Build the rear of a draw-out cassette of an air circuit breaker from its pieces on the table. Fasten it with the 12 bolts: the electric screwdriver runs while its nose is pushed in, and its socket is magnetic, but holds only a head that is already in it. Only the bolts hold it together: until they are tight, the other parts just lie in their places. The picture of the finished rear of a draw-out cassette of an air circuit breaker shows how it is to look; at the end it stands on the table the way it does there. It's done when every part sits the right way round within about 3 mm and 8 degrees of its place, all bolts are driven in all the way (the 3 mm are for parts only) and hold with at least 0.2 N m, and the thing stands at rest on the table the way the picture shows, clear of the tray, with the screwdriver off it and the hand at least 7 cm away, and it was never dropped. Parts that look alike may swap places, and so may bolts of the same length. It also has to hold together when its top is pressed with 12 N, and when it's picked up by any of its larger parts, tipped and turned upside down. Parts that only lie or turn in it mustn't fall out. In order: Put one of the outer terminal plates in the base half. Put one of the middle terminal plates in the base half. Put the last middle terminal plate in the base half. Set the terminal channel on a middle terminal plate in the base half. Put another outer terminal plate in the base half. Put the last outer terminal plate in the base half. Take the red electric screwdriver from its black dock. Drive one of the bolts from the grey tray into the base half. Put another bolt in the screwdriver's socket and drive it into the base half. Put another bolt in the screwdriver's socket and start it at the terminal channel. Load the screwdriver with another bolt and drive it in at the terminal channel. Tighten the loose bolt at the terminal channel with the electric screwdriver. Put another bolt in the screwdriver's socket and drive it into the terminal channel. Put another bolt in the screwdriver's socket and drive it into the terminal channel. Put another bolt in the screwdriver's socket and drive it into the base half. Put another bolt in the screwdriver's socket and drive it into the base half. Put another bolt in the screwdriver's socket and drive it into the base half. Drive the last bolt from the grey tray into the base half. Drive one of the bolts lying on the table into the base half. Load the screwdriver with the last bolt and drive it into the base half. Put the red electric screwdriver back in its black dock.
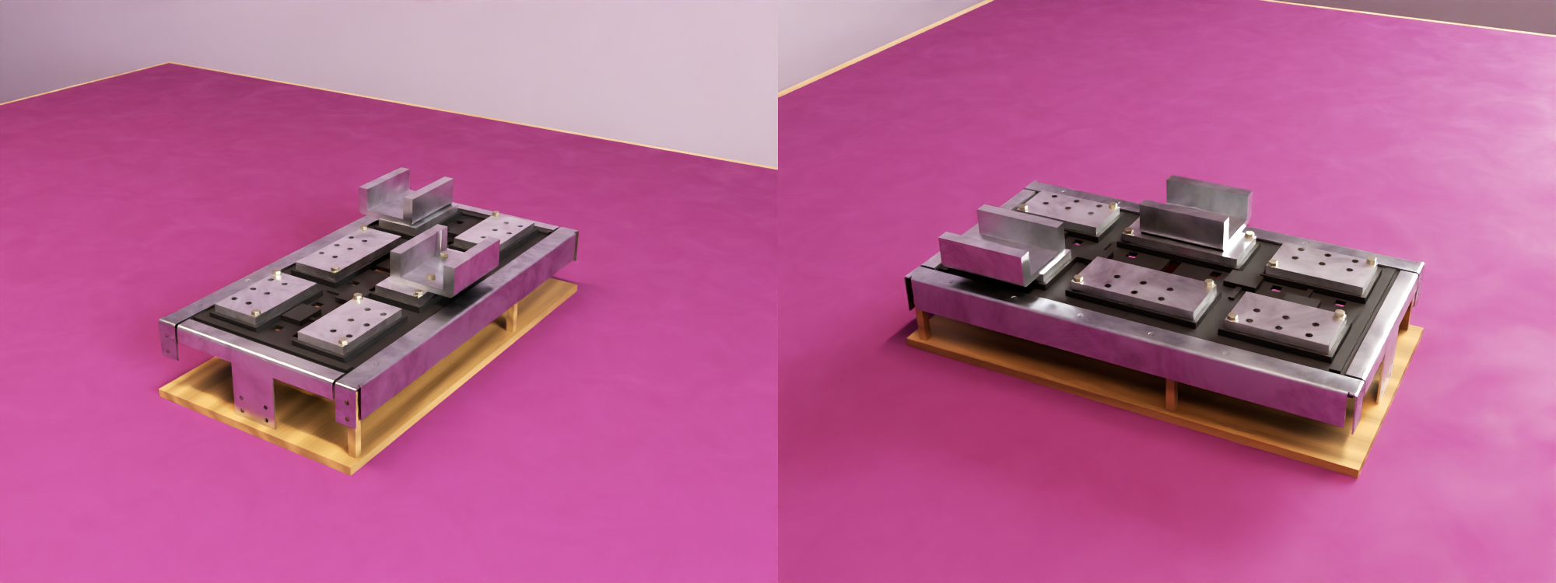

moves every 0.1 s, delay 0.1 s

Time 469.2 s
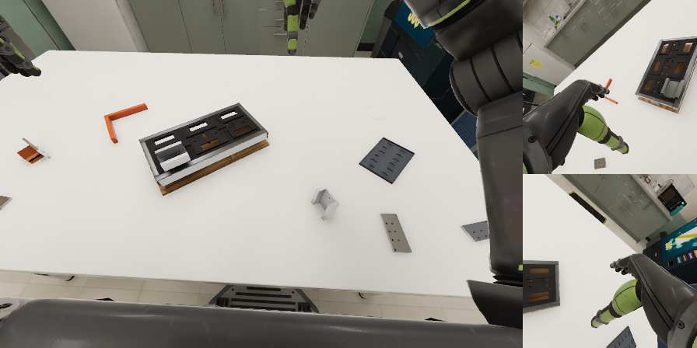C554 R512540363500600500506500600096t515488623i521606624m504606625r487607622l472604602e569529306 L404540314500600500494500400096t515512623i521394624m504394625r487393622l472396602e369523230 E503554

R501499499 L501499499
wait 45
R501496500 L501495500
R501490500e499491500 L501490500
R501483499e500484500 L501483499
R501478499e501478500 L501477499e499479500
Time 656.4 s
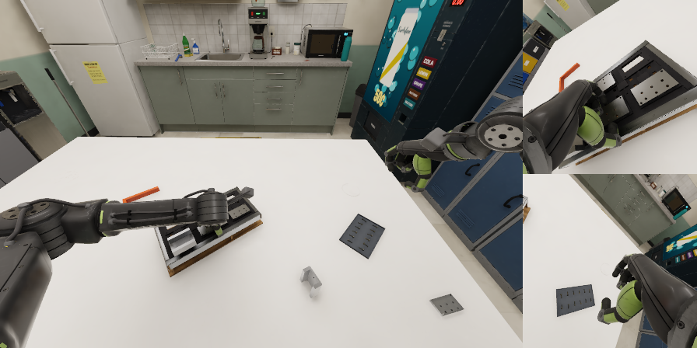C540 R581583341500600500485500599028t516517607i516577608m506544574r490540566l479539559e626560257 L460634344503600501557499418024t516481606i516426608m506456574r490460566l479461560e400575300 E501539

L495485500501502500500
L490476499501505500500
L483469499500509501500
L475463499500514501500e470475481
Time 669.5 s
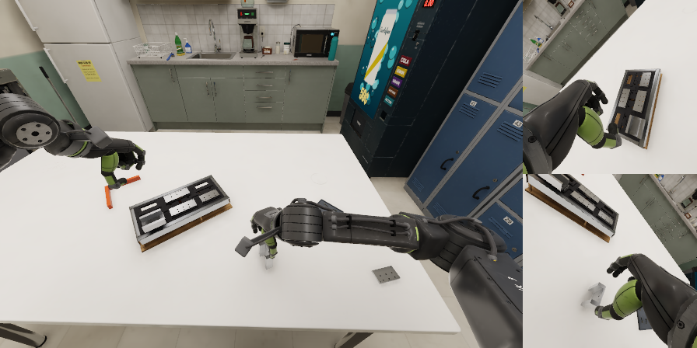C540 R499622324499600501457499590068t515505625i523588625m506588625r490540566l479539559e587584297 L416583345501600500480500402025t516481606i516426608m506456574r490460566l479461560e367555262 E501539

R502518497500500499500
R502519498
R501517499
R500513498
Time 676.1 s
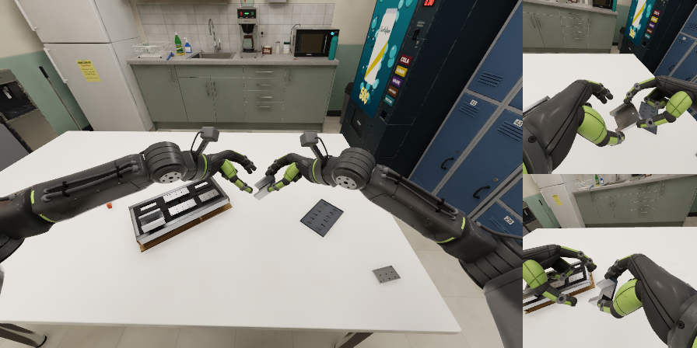C540 R504592352429570502502499600043t515518624i524573625m507579625r490543556l478541551e599586287 L489590352571571498497500400067t515494624i524412626m506412625r490460566l479461559e387568291 E501539

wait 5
L501499499
L503502499
L506505499
L509510499499499500500
Rt502534490 L512513499
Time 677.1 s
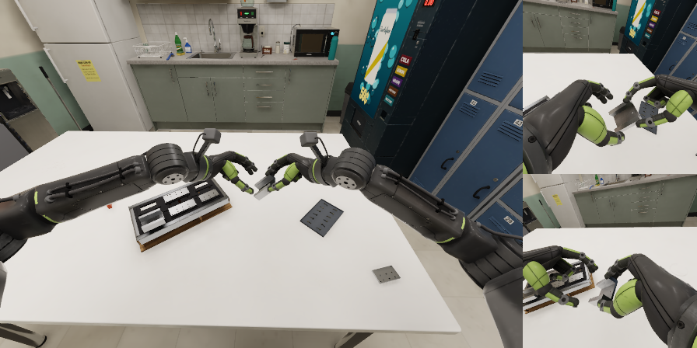C540 R504592352429570502502499600043t515518624i524573625m507579625r490543556l478541551e599586287 L490592352571571498497500400067t515494624i524412626m506412625r490460566l479461559e388569292 E501539

L513512499
L511509499
L508506499
L504503499
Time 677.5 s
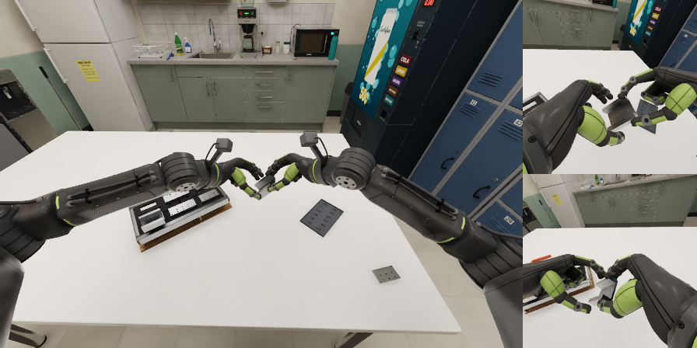C540 R504592352429570502502499600043t515518624i524573625m507579625r490543556l478541551e599586287 L494597352571571498498499400067t515494624i524412626m506412625r490460566l479461559e392572294 E501539

L502501499
hold
hold
hold
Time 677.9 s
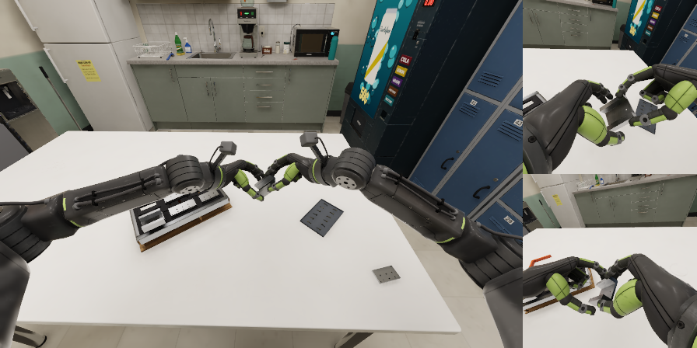C540 R504592352429570502502499600043t515518624i524573625m507579625r490543556l478541551e599586287 L496598352571571498498499400067t515494624i524412626m506412625r490460566l479461559e393573295 E501539

hold
Lt500495500i500503500m500503500
Rm499478493 Lt500494500i500504500m500505500
Lt500494500i500504500
Lt500496500i500504500m500505500
Lt500499500i500501500m500501500
Lt500489499i500506499m500505499r500500499l500500499
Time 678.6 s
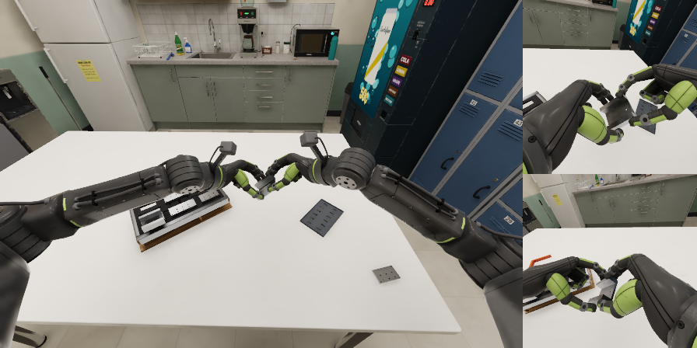C540 R504592352429570502502499600043t515518624i523573625m506579625r490543556l478541551e599586287 L496598352571571498498499400057t515489624i524416626m506417625r490460566l479461559e393573295 E501539

Lt501478497i499511499m500510498r500500497l500500497
Lt502475496i499513499m500513498
Lt500499500i500501500m500500501r500500501l500500501
Lt501486498i500507499m500506499r500500501l500500501
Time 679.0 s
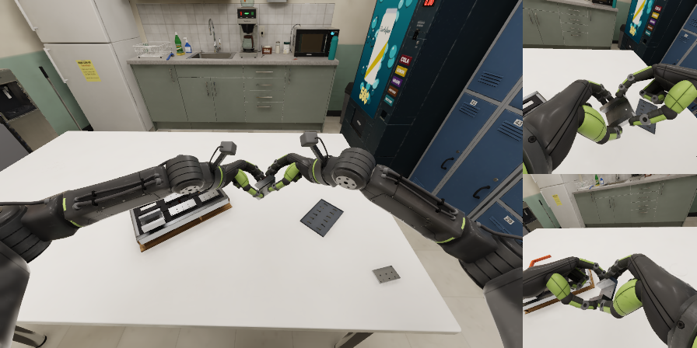C540 R504592352429570502503499600043t515518624i523573625m506579625r490543556l478541551e599586287 L496598352571571498498499400047t515483624i524420625m506420625r490460564l479461557e393573295 E501539

Lt502474494i499513498m500512497r500499498l500499499
Lt503465489i498518497m500517495r500500497
Lt503465490r500500497l501499497
Lt503464489i498519497m499517496r500500497l501499498
Ll500499498
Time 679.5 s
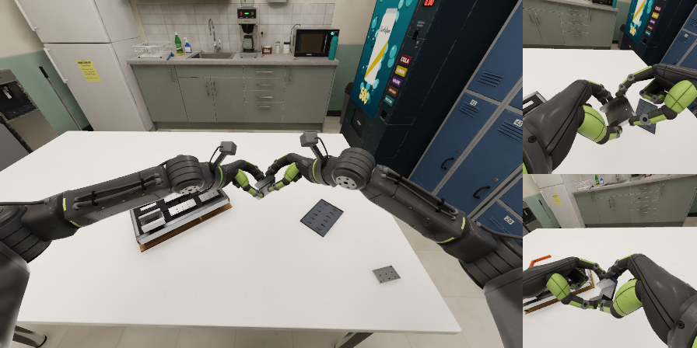C540 R504592352429570502503499600043t515518624i523573625m506579625r490543556l478541551e599586287 L496598352571571498498499400046t515482624i523421625m506421625r490460562l479460556e393573294 E501539

L500499499r500500497l500500498
Lr500499497l500500498
Lm500517495l500499498
Rt501524495i499489498m499484496 Lr500499498l500499498
Rt500507499i500497499m500495499 Lr500499498
Rt500499500i500501500m500501500
Rt500497500i500504500m501503500 Lr500499499
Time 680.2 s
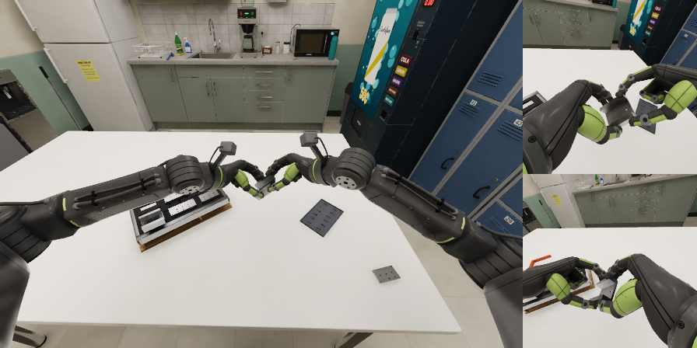C540 R504592352429570502502499600045t515517624i524573625m506579625r490543556l478541551e599586287 L496598352571571498498499400046t515483624i523421625m506421625r490458557l479459551e393573294 E501539

Rt500494500i500507500m500505500 Lr499499499
Rt500486500i500515500m500513500r500500503l501498503
Rt500489500i500512500r500497506l500498505
Rt500494500m500504500r500499504l500499504
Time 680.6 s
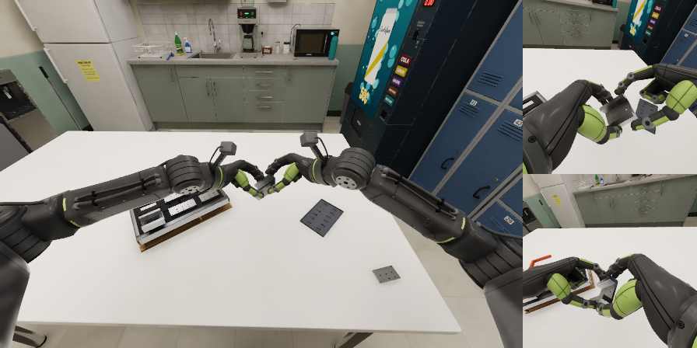C540 R504592352429570502502499600064t515508625i524584626m506589626r490543558l479540552e599586287 L496598352571571498498499400046t515482624i523421625m506421625r490458556l478459551e393573294 E501539

Rm500497500r500497504l500499502 Lr500499500
Rt500501500r500498503l500500502
Rr500498503
Rr500500502l501500502
Rl501500502
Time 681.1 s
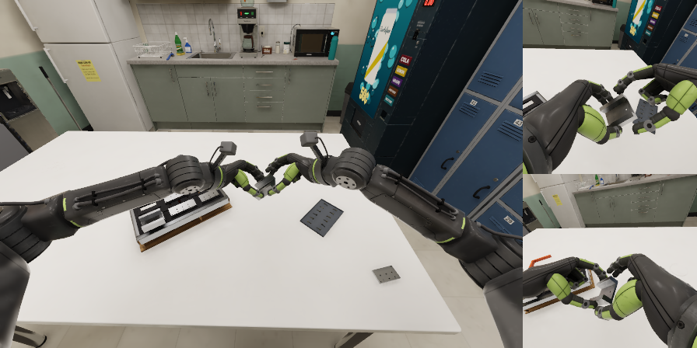C540 R504592352429570502502499600069t515505624i524589625m506589626r490539564l478539557e599585287 L496598352571571498498499400046t515482624i523421625m506421625r490457556l478459551e393573294 E501539

Rr500501501
Rr500501501l500500502
Rr500501501
E504500
E524499
E555498
E586497
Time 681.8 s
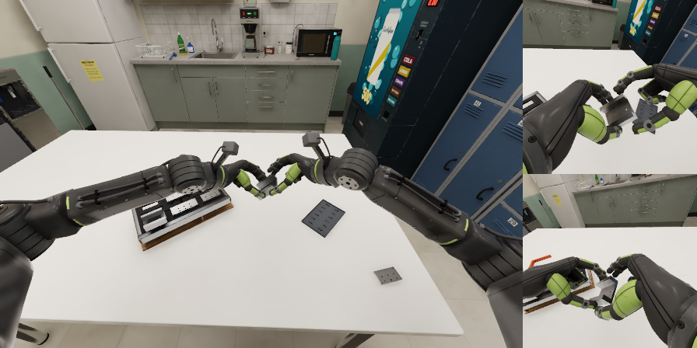C540 R507592351429570504505499600069t515505624i524589625m506589626r490540566l479539560e601586285 L499598352571571496495499400046t515482624i523421625m506421625r490457556l478459551e394573297 E503539

E603497
E599497
E574498
hold
